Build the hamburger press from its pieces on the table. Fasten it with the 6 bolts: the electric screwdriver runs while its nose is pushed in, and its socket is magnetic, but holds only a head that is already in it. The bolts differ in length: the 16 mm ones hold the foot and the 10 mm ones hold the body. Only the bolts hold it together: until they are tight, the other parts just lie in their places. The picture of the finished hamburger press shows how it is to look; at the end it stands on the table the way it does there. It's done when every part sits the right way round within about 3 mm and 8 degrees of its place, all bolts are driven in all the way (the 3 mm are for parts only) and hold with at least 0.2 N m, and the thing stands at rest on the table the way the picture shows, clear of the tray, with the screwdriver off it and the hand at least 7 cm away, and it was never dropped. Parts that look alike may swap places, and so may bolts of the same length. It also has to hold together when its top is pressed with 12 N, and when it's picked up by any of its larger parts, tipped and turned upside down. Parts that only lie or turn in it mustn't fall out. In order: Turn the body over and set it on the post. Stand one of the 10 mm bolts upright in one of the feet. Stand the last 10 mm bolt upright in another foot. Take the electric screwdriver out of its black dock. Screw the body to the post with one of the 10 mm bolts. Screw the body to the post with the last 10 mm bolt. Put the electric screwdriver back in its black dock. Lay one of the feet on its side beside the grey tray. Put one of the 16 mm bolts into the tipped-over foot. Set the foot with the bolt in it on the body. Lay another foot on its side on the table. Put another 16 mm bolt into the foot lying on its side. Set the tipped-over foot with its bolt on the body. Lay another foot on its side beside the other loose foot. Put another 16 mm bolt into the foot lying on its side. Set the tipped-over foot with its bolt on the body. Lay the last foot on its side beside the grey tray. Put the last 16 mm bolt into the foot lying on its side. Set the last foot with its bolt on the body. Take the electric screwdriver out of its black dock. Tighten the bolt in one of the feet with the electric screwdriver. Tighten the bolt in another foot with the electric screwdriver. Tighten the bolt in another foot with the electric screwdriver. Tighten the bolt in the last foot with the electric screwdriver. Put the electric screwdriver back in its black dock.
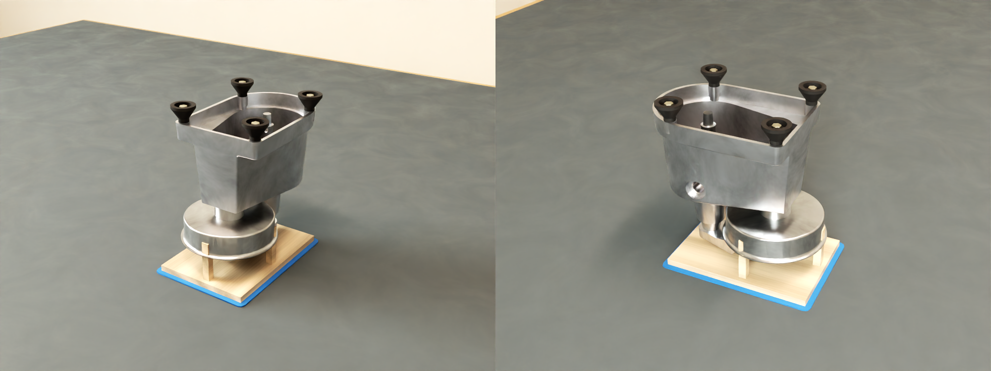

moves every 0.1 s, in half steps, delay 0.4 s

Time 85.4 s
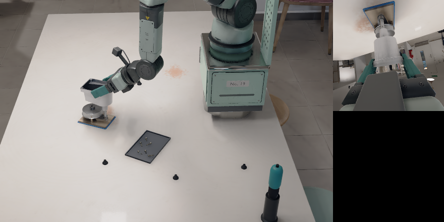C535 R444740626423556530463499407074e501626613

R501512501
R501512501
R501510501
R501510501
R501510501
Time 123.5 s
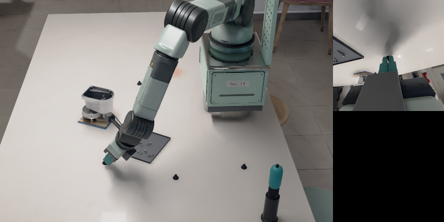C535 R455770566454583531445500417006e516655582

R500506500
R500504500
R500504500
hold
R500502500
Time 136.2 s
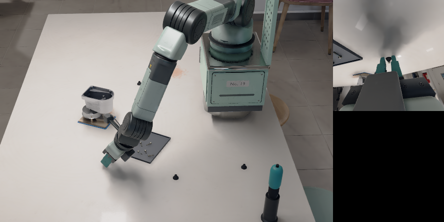C535 R454771567454583531445500417018e516657582

R555486535474534481500
R565500541469540477500
R570506542469544474500
R568504538468544473500
R569504537466544474500
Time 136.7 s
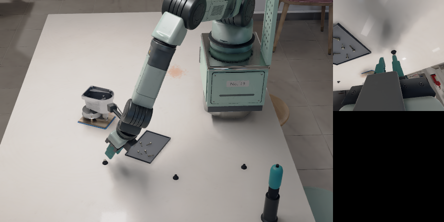C535 R460764570463588528435497424023e515647585

R566506534468540476500
R553514528475534480500
R535522521484524485500
R519524512491512492500
R507522504
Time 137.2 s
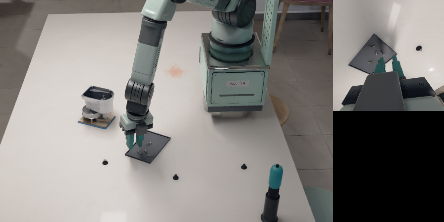C535 R477765580490599510410496456023e506634599

hold
hold
R500500500
hold
hold
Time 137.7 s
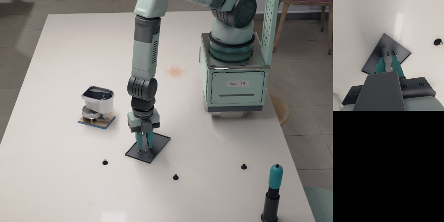C535 R484770584500600500405500469023e499634607

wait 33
R500500500500500500488
hold
hold
hold
hold
R500504500500498500500
R500508500500496500500
R499510499
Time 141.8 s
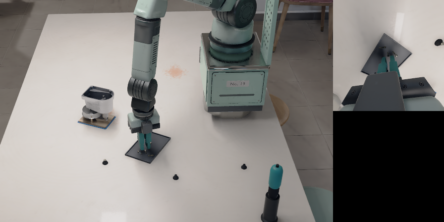C535 R484771584500600500405500469011e499635606

R499508499
R500508500
hold
R501506501
hold
R500504500
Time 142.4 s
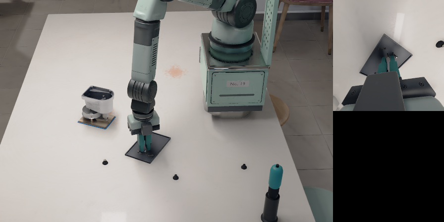C535 R484772584500600500405500467011e498636606

R500500500
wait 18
R500500500500500500489
hold
hold
hold
hold
hold
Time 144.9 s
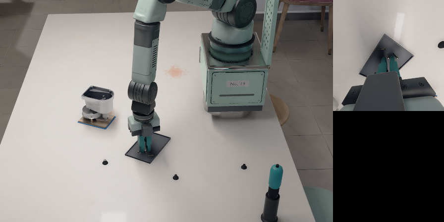C535 R484773584500600500405500467011e498637605

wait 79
R500498500
R500488500
R500474500501502499500
R507466498507512493500
R514466494512522487500
R521478489519532479500
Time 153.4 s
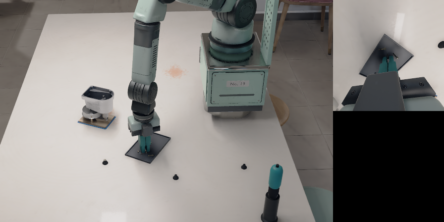C535 R484773584500600500405500467006e498637605

R524490486523540475500
R526496486524544474500
R531494485524544474500
R529496486524544474500
R528496485524544474500
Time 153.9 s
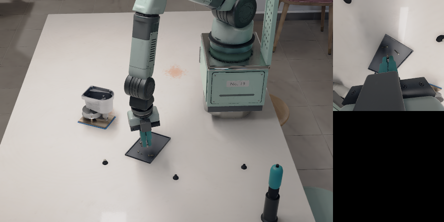C535 R486766583508599507402510481006e498634608

R529496483524546474500
R530494482524544474500
R529494480524544474500
R527492479526544472500
R526492481524544474500
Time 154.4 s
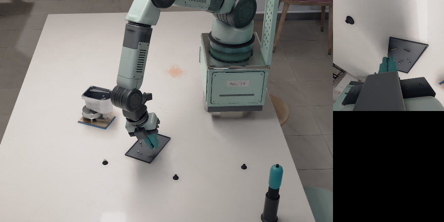C535 R493765579536591520408532524006e494643606

R526494481524544474500
R526494478524544474500
R526494478524544474500
R526492478524546474500
R525492476524546474500
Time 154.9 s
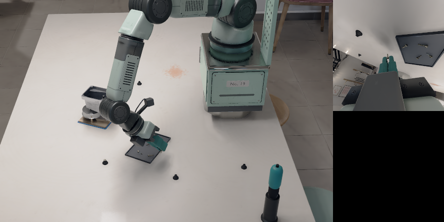C535 R500763574564575518435540564006e490654604

R522492476524544474500
R522492476524544474500
R523492475524544474500
R522494474524544474500
R520496475524544474500
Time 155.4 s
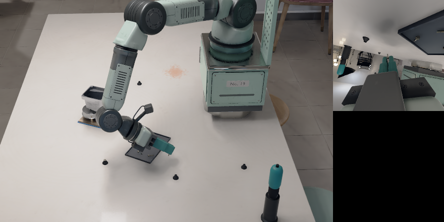C535 R507761568584555503475533591006e486664606

R518498478523542475500
R515508481519534482500
R511518485514524488500
R505522491507514493500
R501520499
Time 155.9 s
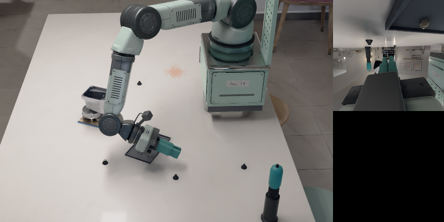C535 R513760562591536478518513597006e482669610

R500514500
hold
hold
hold
hold
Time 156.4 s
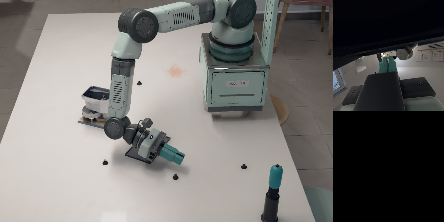C535 R515763559589529464537500593006e481674613

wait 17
R498502496
R495502490
R492502479
R489502471
R487504467
R489504468
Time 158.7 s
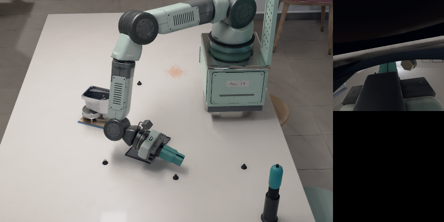C535 R515764558589530465537500593006e481675612

R491502475
R492502482
hold
hold
hold
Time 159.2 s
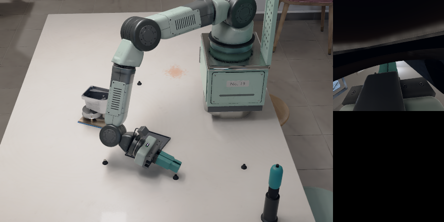C535 R512765551589529465537500593006e483679609

R499500499
hold
hold
hold
hold
hold
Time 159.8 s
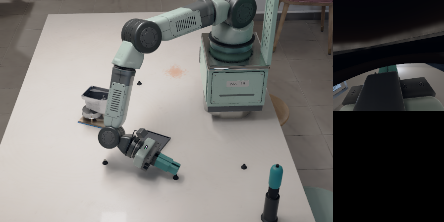C535 R511765549589529464537500593006e483680608

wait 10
R500502500
R500504500
R500504500
R500504500
R500504500
R501504501
R500504500
R500506500
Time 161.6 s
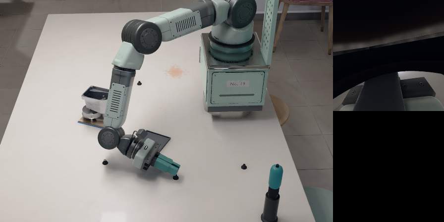C535 R511766549589529465537500593006e483681608

hold
R500504500
hold
hold
hold
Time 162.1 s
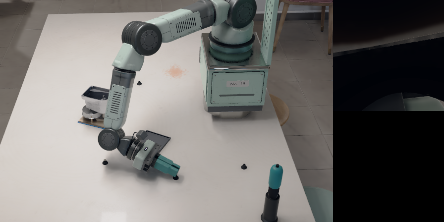C535 R511767549589529465537500593006e483682608

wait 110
R500500500500500500514
R500500500500500500512
hold
hold
hold
hold
R500494500
R501480499
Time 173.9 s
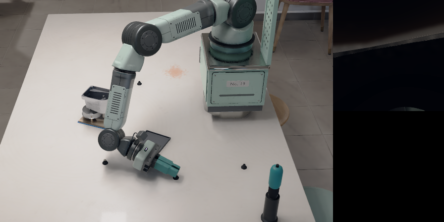C535 R511768549589529465537500593008e483683608

R507462493502500504540
R518450481503496514540e518424478
R533444465504492525540
R546448450506490532540
R556452440507490539528
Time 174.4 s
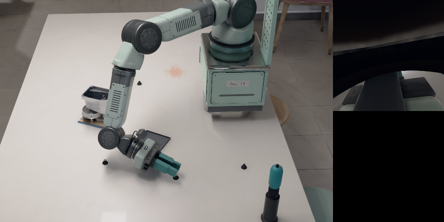C535 R511765549589530464537500593018e483681608

R558458440507488542500
R561458442507488542500
R564460445506488541500
R570456445506488541500
R567458451507488539500
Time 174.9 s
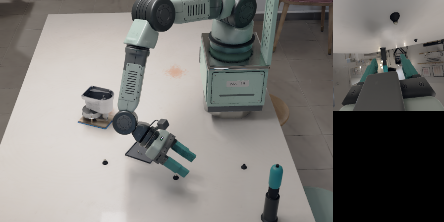C535 R522752538580554473530504595066e493658600

R570458453507488539500
R573456456507490539500
R575456457506490541500
R573458459507490539500
R575460463507488539500
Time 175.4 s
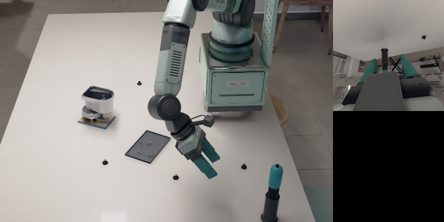C535 R538741524558580484517507598066e518638589

R579458464507488539500
R579458467506490538500
R575460472506490535500
R571470476506490532500
R552494482504494525500
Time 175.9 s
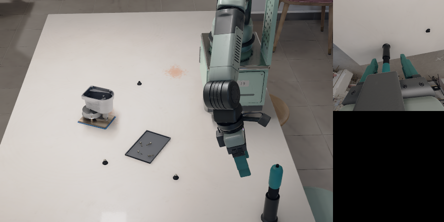C535 R558730513528596494505505600066e549628584

R531518490502496515500
R511526497
R503524500
R500514500500500500500
hold
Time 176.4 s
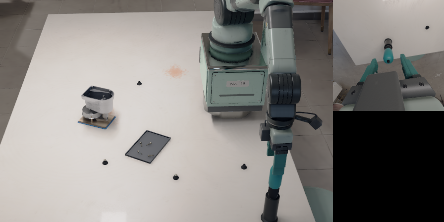C535 R574724507501600500497501600066e573631582

hold
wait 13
R500506500
R500514500
R500530500
R500544503
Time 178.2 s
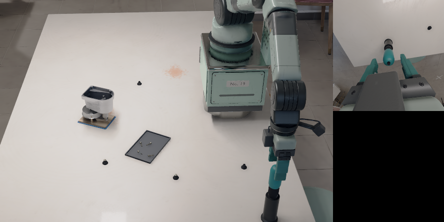C535 R575728507500600500496500600066e575634581

R500552503
R500552500
R501542499
R500524500
R500510500
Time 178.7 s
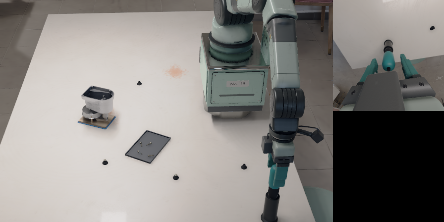C535 R575735507500600500496500600066e575636579

hold
hold
hold
hold
R500500500500500500460
